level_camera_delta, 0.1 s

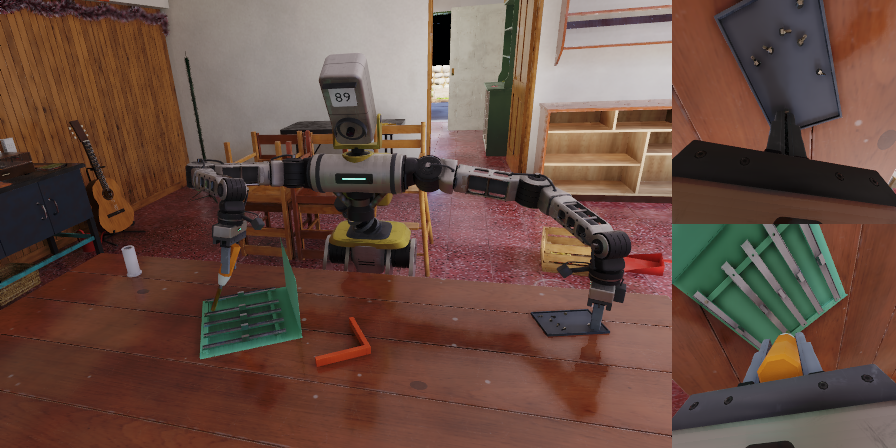R -321 510 1021, -16 97 -17, -16 -20 -97, 33. L 588 642 869, 0 100 0, 56 0 83, 2. Base. Camera 1417, -2 37 93, 100 6 0

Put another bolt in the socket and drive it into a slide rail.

R500499500500500500490 L499493500500500500498
